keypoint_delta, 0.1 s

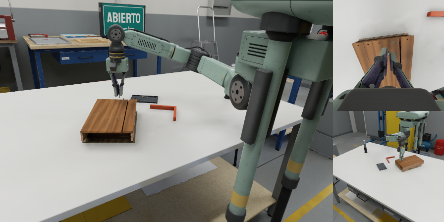R -193 344 977, 2 100 0, 100 -2 -4, 6. Base. Camera 460, 2 40 92, 100 -5 0

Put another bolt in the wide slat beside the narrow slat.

R479506515493500503502500502 B500500500
